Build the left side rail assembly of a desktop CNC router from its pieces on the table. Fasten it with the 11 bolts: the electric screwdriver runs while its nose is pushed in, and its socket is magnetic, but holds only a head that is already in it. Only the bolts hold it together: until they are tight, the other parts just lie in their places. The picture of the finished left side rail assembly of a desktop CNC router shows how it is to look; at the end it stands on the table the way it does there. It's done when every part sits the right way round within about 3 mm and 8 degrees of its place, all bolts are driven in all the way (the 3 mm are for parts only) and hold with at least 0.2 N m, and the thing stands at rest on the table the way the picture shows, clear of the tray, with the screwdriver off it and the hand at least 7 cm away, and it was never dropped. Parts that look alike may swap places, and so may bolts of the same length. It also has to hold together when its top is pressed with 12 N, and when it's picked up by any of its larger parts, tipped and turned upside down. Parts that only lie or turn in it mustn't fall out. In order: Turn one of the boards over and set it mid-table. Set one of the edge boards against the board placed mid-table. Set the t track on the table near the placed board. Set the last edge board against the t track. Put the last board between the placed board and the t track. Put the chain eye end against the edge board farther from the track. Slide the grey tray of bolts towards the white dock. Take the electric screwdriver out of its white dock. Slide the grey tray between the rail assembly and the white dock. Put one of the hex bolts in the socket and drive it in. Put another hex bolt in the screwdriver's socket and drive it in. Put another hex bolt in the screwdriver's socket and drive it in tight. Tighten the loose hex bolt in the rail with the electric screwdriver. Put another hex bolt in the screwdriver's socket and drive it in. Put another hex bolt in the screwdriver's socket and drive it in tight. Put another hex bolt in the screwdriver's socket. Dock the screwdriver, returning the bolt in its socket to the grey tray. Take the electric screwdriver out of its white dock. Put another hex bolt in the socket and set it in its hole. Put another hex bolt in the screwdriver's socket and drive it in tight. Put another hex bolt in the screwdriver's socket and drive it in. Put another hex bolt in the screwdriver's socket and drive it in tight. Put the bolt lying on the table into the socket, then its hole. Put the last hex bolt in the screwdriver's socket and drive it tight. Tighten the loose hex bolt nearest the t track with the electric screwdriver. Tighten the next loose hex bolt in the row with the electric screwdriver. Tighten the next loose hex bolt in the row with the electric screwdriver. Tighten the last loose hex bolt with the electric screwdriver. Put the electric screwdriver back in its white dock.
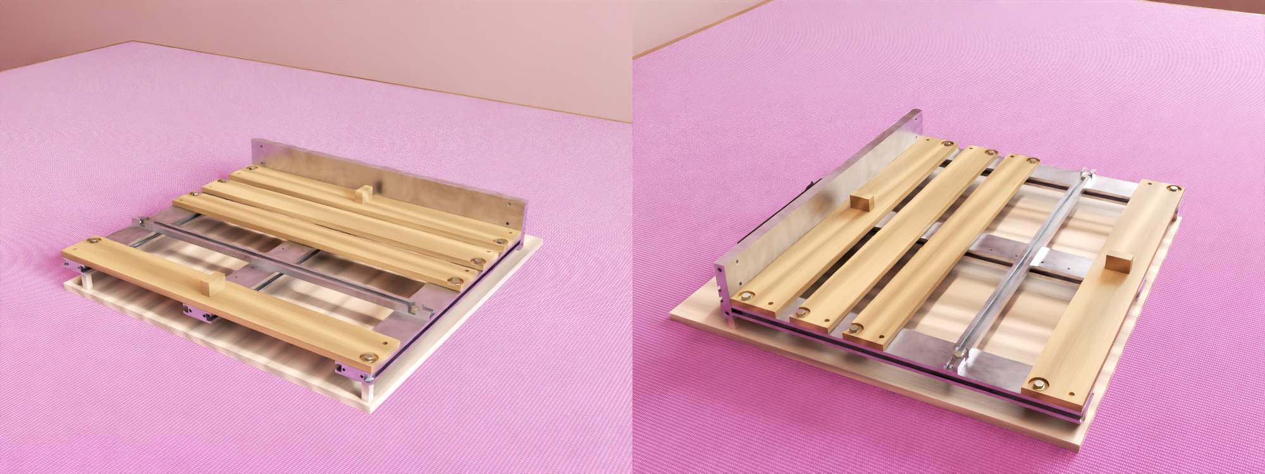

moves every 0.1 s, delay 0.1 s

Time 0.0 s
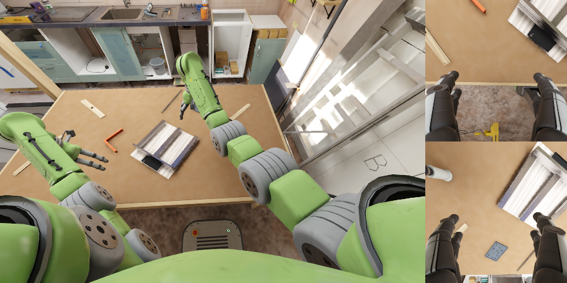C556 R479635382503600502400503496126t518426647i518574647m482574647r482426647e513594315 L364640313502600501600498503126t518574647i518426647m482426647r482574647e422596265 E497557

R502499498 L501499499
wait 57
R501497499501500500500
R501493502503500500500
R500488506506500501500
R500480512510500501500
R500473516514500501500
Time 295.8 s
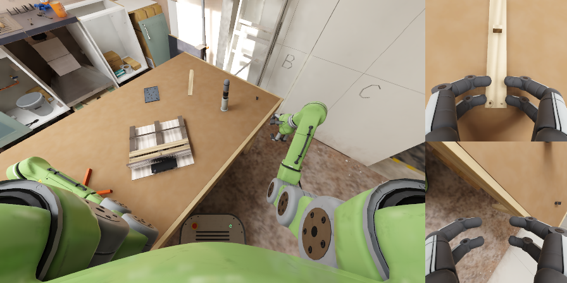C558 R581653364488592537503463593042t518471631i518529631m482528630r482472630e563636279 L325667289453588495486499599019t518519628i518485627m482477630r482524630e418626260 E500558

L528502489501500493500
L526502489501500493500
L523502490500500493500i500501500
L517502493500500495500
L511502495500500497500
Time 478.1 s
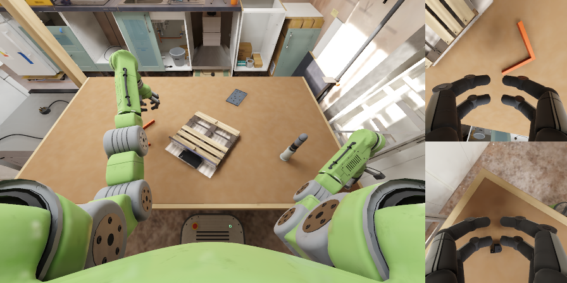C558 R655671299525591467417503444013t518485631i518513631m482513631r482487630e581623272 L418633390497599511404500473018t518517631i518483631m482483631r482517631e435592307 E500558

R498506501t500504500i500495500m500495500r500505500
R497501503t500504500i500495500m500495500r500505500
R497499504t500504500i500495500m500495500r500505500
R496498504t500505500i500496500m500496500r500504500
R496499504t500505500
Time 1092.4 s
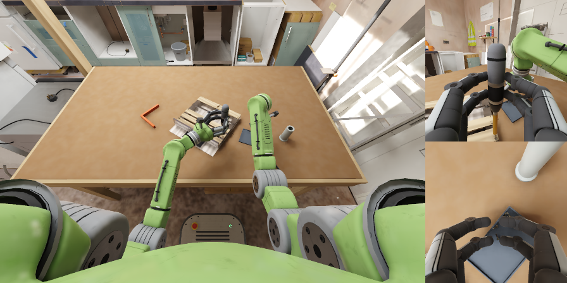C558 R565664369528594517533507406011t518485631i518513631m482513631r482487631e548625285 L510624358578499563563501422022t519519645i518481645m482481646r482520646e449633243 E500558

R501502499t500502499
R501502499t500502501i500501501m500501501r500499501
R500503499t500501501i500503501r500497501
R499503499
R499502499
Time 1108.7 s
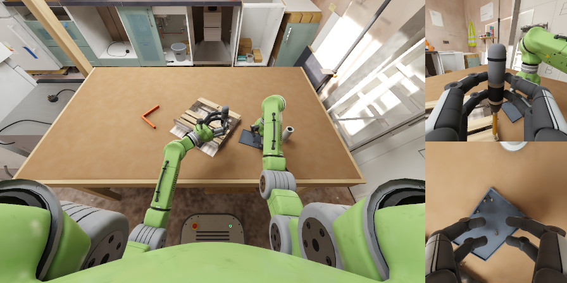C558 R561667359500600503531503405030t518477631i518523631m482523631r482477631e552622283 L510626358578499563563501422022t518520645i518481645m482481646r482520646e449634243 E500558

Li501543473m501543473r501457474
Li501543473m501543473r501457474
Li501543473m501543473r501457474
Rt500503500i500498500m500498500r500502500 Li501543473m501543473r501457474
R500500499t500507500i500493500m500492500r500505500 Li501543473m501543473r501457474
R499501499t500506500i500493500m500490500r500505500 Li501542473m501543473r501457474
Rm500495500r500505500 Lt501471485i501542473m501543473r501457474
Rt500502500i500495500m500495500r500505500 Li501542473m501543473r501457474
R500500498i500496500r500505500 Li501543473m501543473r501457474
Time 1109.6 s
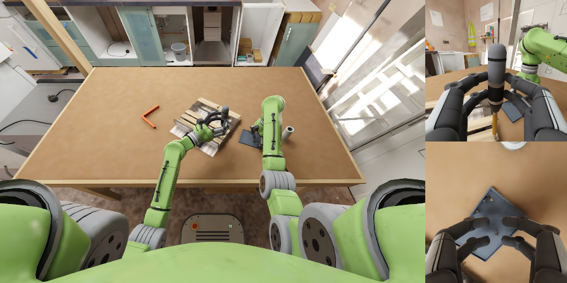C558 R561667359500600503531503405017t518483631i518516631m482515631r482482631e552622283 L510626358578499563563501422022t518520645i518481645m482481646r482520646e449634243 E500558

R500501498t500503500r500504500 Li501543473m501543474r501457474
R500502499t500499499m500498499r500501499 Li501543473m501543474r501457474
R500501499t500502498i500495497m500495497r500505497 Li501543473m501543474r501457474
R500501499t500505497i500491495m500491495r500509495 Li501543473m501543474r501457474
R500501499t500508496i500488493m500488493r500512493 Li501543473m501543474r501457474
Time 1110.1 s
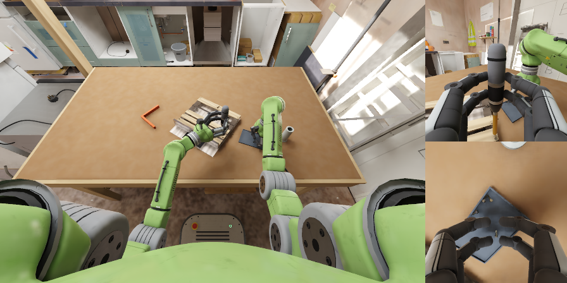C558 R561668359500600503531503405011t518485630i518512630m482511630r482487630e552622283 L510626358578499563563501422022t518520645i518481645m482481646r482520646e449634243 E500558

R500502499t500501502i500504502m500504502r500497502 Li501543473m501543474r501457474
R500502499 Li501543473m501543474r501457474
R500503499 Li501543473m501543473r501457474
R500503500 Li501543473m501543473r501457474
R500505500i500501501 Li501543473m501543474r501457474
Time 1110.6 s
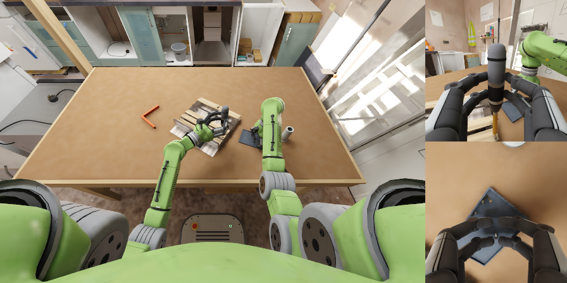C558 R561670359500600503531503405007t518488631i518511630m482511630r482488630e552623283 L510626358578499563563501422022t518520645i518481645m482481646r482520646e449634243 E500558

R500506500 Li501543473m501543474r501457474
R500506499 Li501543473m501543474r501457474
R500505499 Li501543473m501543473r501457474
Li501543473m501543473r501457474
Li501543473m501543473r501457474
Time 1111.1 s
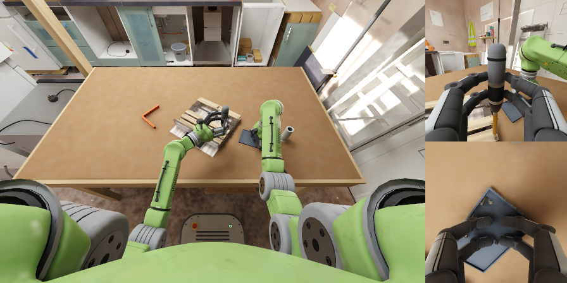C558 R561673359500600503531503405009t518488631i518513631m482512630r482488630e552624283 L510626358578499563563501422022t518520645i518481645m482481646r482520646e449634243 E500558

Rr500500501 Li501543473m501543474r501457474
Li501543473m501543474r501457474
Rm500501501 Li501543473m501543473r501457474
Li501543473m501543473r501457474
Li501543473m501543473r501457474
Rr500499501 Li501543473m501543474r501457474
Rm500501502 Li501543473m501543473r501457474
Li501543473m501543473r501457474
Li501543473m501543473r501457474
Rt500505500i500495500m500496501r500504501 Li501543473m501543473r501457474
Rm500495500r500505500 Li501543473m501543473r501457474
Rt500505500i500495500m500495500r500505500 Li501543473m501543473r501457474
Rt500504500i500495500m500495500r500505500 Li501543473m501543473r501457474
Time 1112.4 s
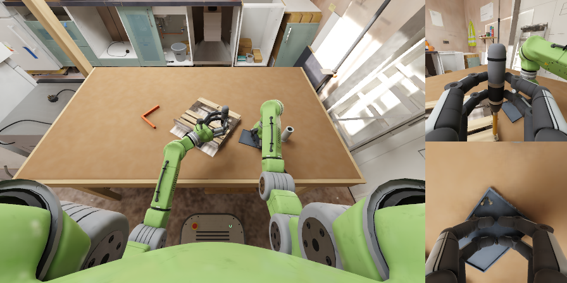C558 R561673359500600503531503405002t518491631i518510631m482510631r482490631e552624283 L510626358578499563563501422022t518520645i518481645m482481646r482520646e449634243 E500558

Rt500500499i500498499m500499499r500502499 Li501543473m501543473r501457474
Rt500501499i500497498m500497499r500503499 Li501543473m501543473r501457474
Rt500501498 Li501543473m501543473r501457474
Li501543473m501543473r501457474
Li501543473m501543473r501457474
Li501543473m501543473r501457474
Li501543473m501543473r501457474
Li501543473m501543473r501457474
Li501543473m501543473r501457474
Li501543473m501543473r501457474
Li501543473m501543473r501457474
Re500495500 Li501543473m501543473r501457474
Li501543473m501543473r501457474e500500501
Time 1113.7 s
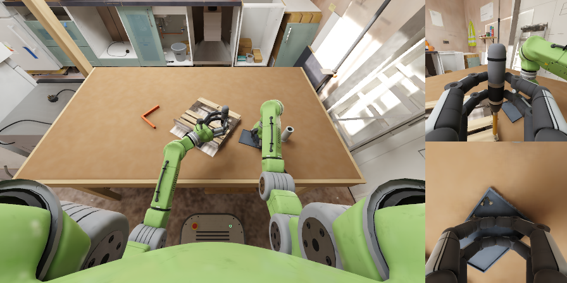C558 R561673359500600503531503405000t518493630i518506630m482507630r482493630e552624283 L510626358578499563563501422022t518520645i518481645m482481646r482520646e449634243 E500558

Li501543473m501543473r501457474
R499498499 Li501543473m501543473r501457474
Li501543473m501543473r501457474
R499498499 Li501543473m501543473r501457474
Li501543473m501543473r501457474
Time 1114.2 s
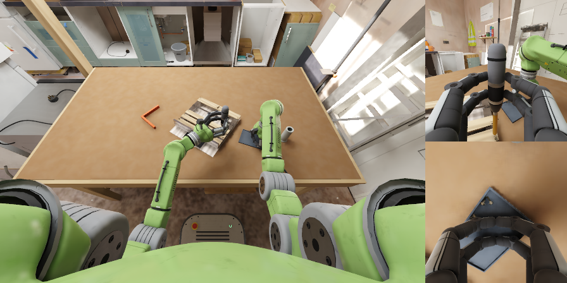C558 R561673359500600503531503405000t518493630i518506630m482507630r482493631e552623283 L510626358578499563563501422022t518520645i518481645m482481646r482520646e449634243 E500558

Li501543473m501543473r501457474
Li501543473m501543473r501457474
Li501543473m501543473r501457474
Li501543473m501543473r501457474
R500498499t500503498i500495497m500495497r500505497 Li501543473m501543473r501457474
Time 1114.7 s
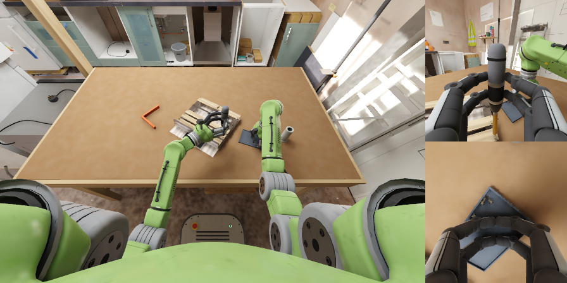C558 R561673359500600503531503405000t518493630i518506630m482507631r482493631e552623283 L510626358578499563563501422022t518520645i518481645m482481646r482520646e449634243 E500558

R500494499t500505496i500491494m500491494r500509494 Li501543473m501543473r501457474
R500491499t500507495i500489493m500489492r500511492 Li501543473m501543473r501457474
R501489499t500507496 Li501543473m501543473r501457474
R500491499 Li501543473m501543473r501457474
R500495499 Li501543473m501543473r501457474
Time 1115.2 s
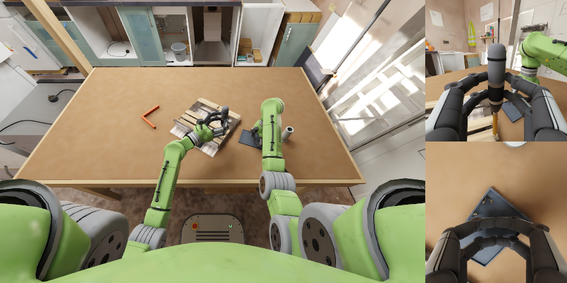C558 R561669359500600503531503405000t518494629i518505629m482507630r482493630e552622283 L510626358578499563563501422022t518520645i518481645m482481646r482520646e449634243 E500558

Li501543473m501543473r501457474
Li501543473m501543473r501457474
Li501543473m501543473r501457474
Li501543473m501543473r501457474
Li501543473m501543473r501457474
Li501543473m501543473r501457474
Li501543473m501543473r501457474
Li501543473m501543473r501457474
Li501543473m501543473r501457474
Li501543473m501543473r501457474
Li501543473m501543473r501457474
Li501543473m501543473r501457474
Li501543473m501543473r501457474
Li501543473m501543473r501457474
Li501543473m501543473r501457474
Li501543473m501543473r501457474
Li501543473m501543473r501457474
Li501543473m501543473r501457474
Li501543473m501543473r501457474
Li501543473m501543473r501457474
Li501543473m501543473r501457474
Li501543473m501543473r501457474
Li501543473m501543473r501457474
Li501543473m501543473r501457474
Li501543473m501543473r501457474
Li501543473m501543473r501457474
Li501543473m501543473r501457474
Li501543473m501543473r501457474
Li501543473m501543473r501457474
Li501543473m501543473r501457474
Li501543473m501543473r501457474
Li501543473m501543473r501457474
Li501543473m501543473r501457474
Li501543473m501543473r501457474
Li501543473m501543473r501457474
R500497499500500501500 Li501543473m501543473r501457474
R499493499501501503500 Li501543473m501543473r501457474
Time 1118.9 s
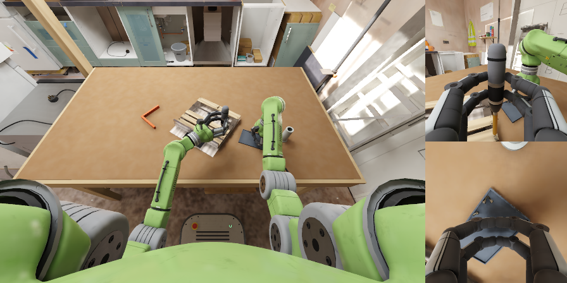C558 R561668359500600503531503405000t518494629i518505629m482507630r482493630e552622283 L510626358578499563563501422022t518520645i518481645m482481646r482520646e449634243 E500558

R499488500503504507500 Li501543473m501543473r501457474
R498483501506507512500 Li501543473m501543473r501457474
R497480501508509518500 Li501543473m501543473r501457474
R496480499510512523500 Li501542473m501543473r501457474
R495480500510513526500m500489493r500511493 L503495499i501542473m501543473r501457474
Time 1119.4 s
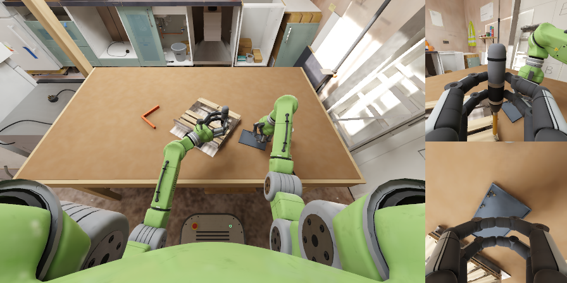C558 R560660360479597514518518403000t518494629i518505629m482507630r482493630e555620281 L510626358578499563563501422022t518520645i518481645m482481646r482520646e449634243 E500558

R495481501509513527500 L508490499i501543473m501543473r501457474
R495482502508512528500 L516481501i501543473m501543473r501457474
R495482503507511529500 L524472504i501543473m501543473r501457474
R495482503506510530500 L531466504i501542473m501543473r501457474
R494483503505510530500 L535463503501499500500i501542473m501543473r501457474
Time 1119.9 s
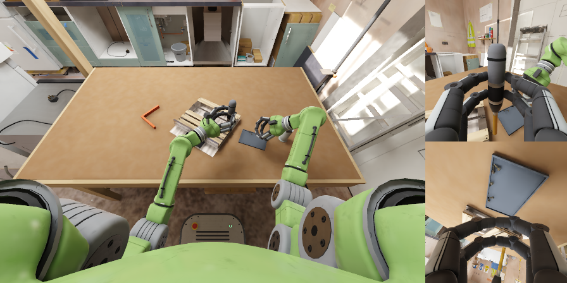C558 R556649363441572537481533407000t518494629i518505629m482507630r482493630e561621273 L518617359578499563563501422022t518520645i518481645m482481646r482520646e450632246 E500558

R493482502505508530500 L536461503i501542473m501543473r501457474
R493482502504507531500 L535459503500499499500i501543473m501543473r501457474
R494483502503506532500 L535459503500499499500i501542473m501543473r501457474
R494484503502504532500 L536459504500499500500i501542473m501543473r501457474
R493484504502502530500 L532464504500499500500t499471485i501542473m501543473r501457474
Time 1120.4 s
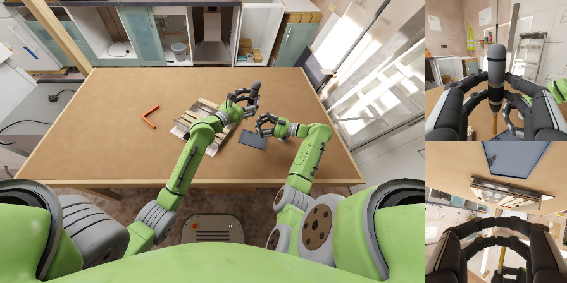C558 R553638365418527551453519414000t518494629i518505629m482506630r482493630e563624269 L538597362577498564564501423022t518520645i518481645m482481646r482520646e456625257 E500558

R492485503502501528500 L526472503i501542473m501543473r501457474
R492488502502501523500r500511493 L517483501i501542473m501543473r501457474
R494492500501500516500 L508493500i501542473m501543473r501457474
R495495499501500509500 L502498499i501542473m501543473r501457474
R497498499 Li501542473m501543473r501457474
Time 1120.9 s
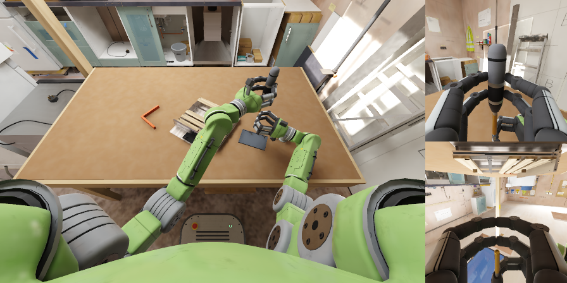C558 R550631366415491552448500415000t518494629i518505629m482506630r482494630e563627269 L548588363576499565565501424022t518520645i518481645m482481646r482520646e463618265 E500558

Li501542473m501543473r501457474
L499499499i501542473m501543473r501457474
Li501542473m501543473r501457474
Lt501470485i501542473m501543473r501457474
Li501542473m501543473r501457474
Li501542473m501543473r501457474
Li501542473m501543473r501457474
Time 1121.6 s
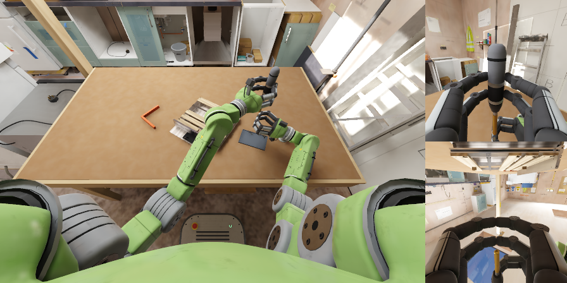C558 R550631366416489552447500415000t518494629i518505629m482506630r482494630e563627269 L549588363576498565565501424022t518520645i518481645m482481646r482520646e463618265 E500558

Li501542473m501543473r501457474
Li501542473m501543473r501457474
Li501542473m501543473r501457474
Li501542473m501543473r501457474
Li501542473m501543473r501457474
Li501542473m501543473r501457474
Li501542473m501543473r501457474
Li501542473m501543473r501457474
Li501542473m501543473r501457474
Li501542473m501543473r501457474
Li501542473m501543473r501457474
Li501542473m501543473r501457474
Li501542473m501543473
Li501542473m501543473
Li501542473m501543473
Li501542473m501543473
Li501542473m501543473
Li501542473m501543473
Li501542473m501543473
L499500499i501542473m501543473
L500503499i501542473m501543473
L501506499i501542473m501543473
L500508498i501542474m501543473r501457474
L499507498i501542474m501543473r501457474
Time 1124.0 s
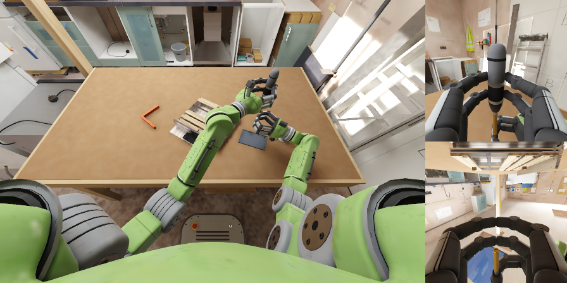C558 R550631366416489552447500415000t518494629i518505629m482506630r482494630e563627269 L549590363576499565565501424022t518520645i518481645m482481646r482520646e463619265 E500558

L499505498i501542473m501543473
L498504499i501542473m501543473
L498505499i501542474m501543473r501457474
L498506499i501542474m501543473r501457474
L498507499i501542474m501543473r501457474
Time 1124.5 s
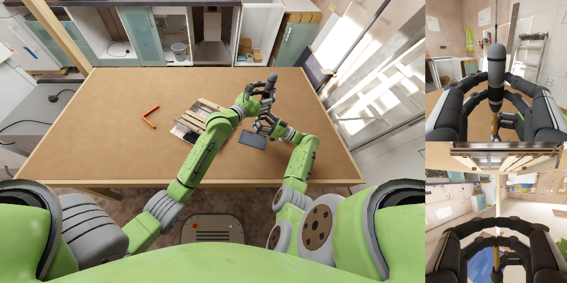C558 R550631366416489552447500415000t518494629i518505629m482506630r482494630e563627269 L549593363576498565565501424022t518520645i518481645m482481646r482520646e462620264 E500558

L499507499i501542474r501457474
L499505499i501542474r501457474
Li501542474r501457474
L499503500i501542474r501457474
Li501542474r501457474
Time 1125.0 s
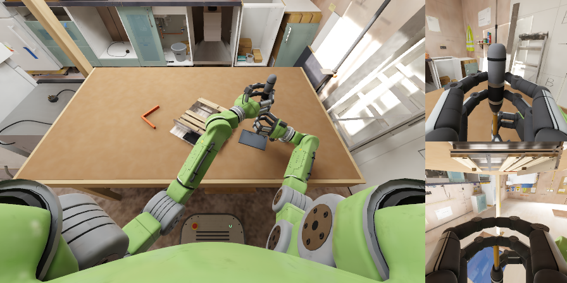C558 R550631366416489552447500415000t518494629i518505629m482507630r482493630e563627269 L549595363576498565565501424022t519520645i518481645m482481646r482520646e462621263 E500558

L499504499i501542474m501543474r501457474
L499504498i501542474m501543474r501457474
L499504497i501542474m501543474r501457474
L499504498i501542474m501543474r501457474
L500504499i501542474m501543474r501457474
